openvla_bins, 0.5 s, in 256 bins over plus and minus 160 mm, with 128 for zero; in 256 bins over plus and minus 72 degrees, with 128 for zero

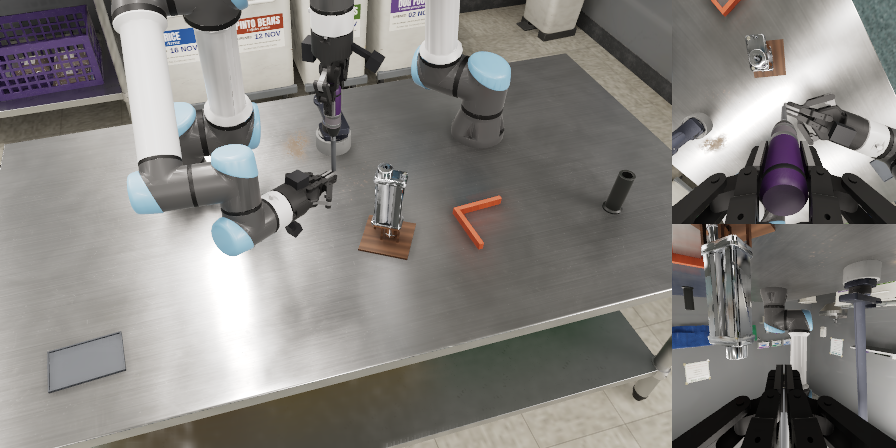R -19 -96 1242, 62 -43 66, -78 -45 44, 2. L -6 -239 1121, 1 70 72, -35 67 -65, 32. Camera 1043, -1 -70 -72

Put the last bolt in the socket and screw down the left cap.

128 128 128 128 128 128 36 128 128 128 128 128 128 65
